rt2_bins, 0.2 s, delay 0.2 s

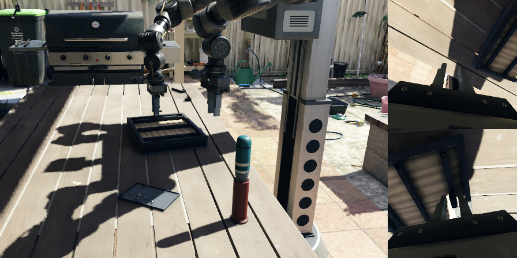R 516 -91 77, 0 0 -100, 13 -99 0, 26. L 368 281 181, 0 0 -100, 25 -97 0, 28. Base. Camera 688 1414 543, -21 -92 -34, -98 21 2

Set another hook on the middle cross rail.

0 128 128 136 128 128 128 111 128 128 128 128 128 128 189 128 128 128
